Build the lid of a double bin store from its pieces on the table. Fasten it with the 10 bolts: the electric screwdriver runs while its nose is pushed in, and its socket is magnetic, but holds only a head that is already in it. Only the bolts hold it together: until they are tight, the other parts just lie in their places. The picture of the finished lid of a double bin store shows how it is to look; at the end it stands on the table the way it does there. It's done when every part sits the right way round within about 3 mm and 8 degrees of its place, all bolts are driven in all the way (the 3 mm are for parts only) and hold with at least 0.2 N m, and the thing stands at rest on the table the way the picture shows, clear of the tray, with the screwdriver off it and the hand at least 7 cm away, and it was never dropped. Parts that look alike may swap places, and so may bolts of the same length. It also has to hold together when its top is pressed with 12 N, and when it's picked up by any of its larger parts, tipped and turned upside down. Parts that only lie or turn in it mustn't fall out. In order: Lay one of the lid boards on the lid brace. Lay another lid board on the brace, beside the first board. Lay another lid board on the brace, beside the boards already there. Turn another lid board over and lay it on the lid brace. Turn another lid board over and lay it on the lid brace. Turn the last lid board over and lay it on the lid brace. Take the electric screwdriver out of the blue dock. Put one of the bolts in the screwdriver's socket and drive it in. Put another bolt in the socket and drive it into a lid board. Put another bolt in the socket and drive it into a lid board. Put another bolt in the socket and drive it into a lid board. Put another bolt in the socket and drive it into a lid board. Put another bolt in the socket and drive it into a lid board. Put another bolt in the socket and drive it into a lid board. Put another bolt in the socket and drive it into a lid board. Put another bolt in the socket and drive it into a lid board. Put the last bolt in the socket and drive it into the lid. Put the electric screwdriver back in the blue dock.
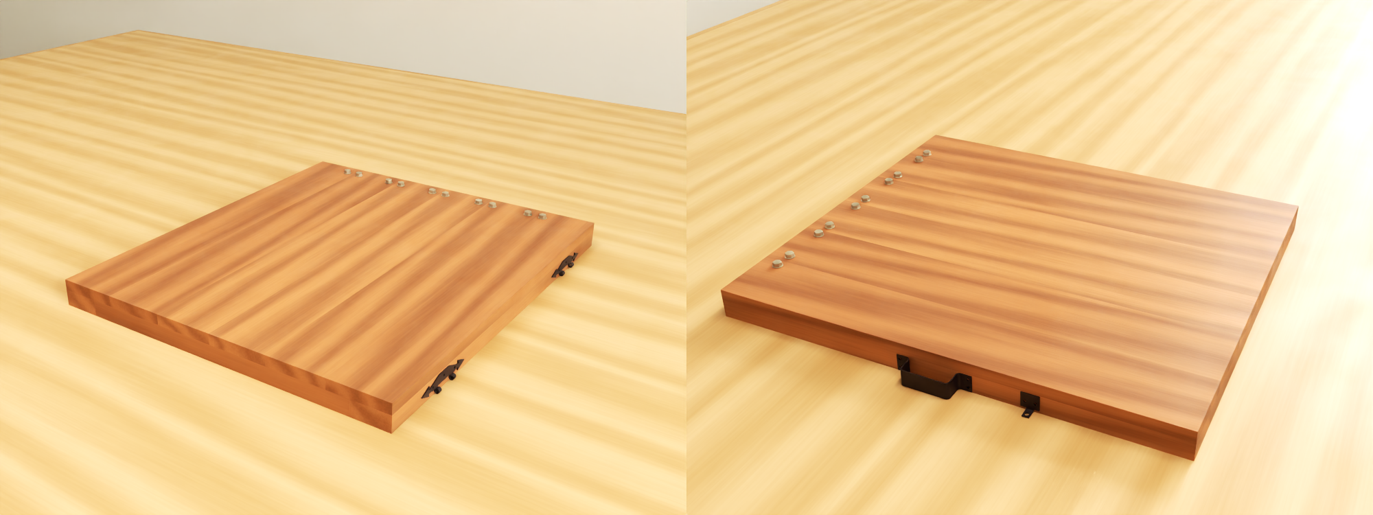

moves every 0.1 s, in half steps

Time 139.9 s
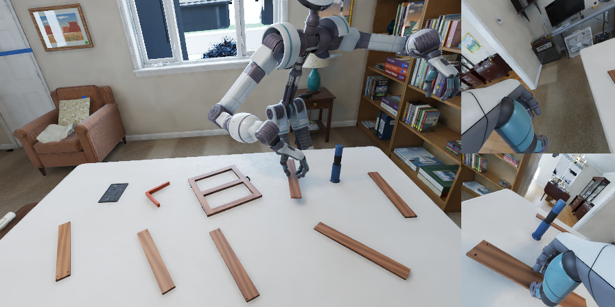C529 R559671500500600500598500482024t522538652i530580653m506585654e475630595 L731605540500600500453500588045t521475653i530409655m506409654e769569666

R516454490500536500500
R518454488500536500500
R520456488500536500500
R519456486500536500500
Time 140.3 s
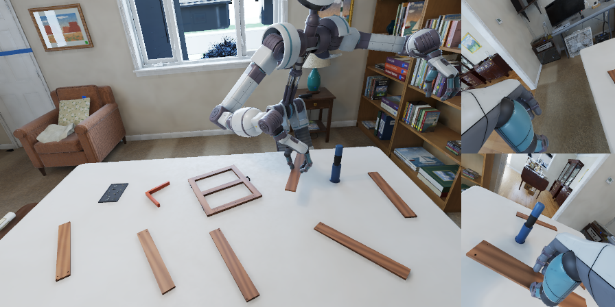C529 R563661498500600501590500456024t522538652i530580653m506585654e477632596 L731605540500600500453500588045t521475653i530409655m506409654e769570666

R511460485500536500500
R501464487498536500500e519518504
R490470490498536500500
R480474494500534500500
